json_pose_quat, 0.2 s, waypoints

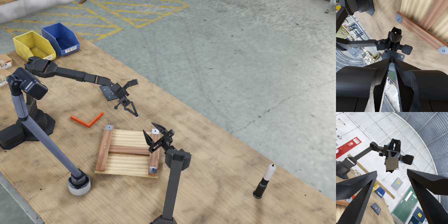R 358 -91 216, -15 83 53, 65 -32 69, 54. L 344 -17 264, 16 -83 -54, 54 53 -65, 7. Camera -453 -778 1339, 59 43 -69, 66 -74 10
{"right": {"position": [0.358, -0.091, 0.216], "rotation": [0.344, -0.106, -0.472, -0.805], "gripper": 0.054}, "left": {"position": [0.344, -0.017, 0.264], "rotation": [0.203, 0.214, 0.851, -0.434], "gripper": 0.007}}

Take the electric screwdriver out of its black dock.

{"right": {"rotation": [0.343, -0.106, -0.471, -0.805]}, "left": {"position": [0.343, -0.013, 0.267], "rotation": [0.202, 0.215, 0.851, -0.433], "gripper": 0.000}}
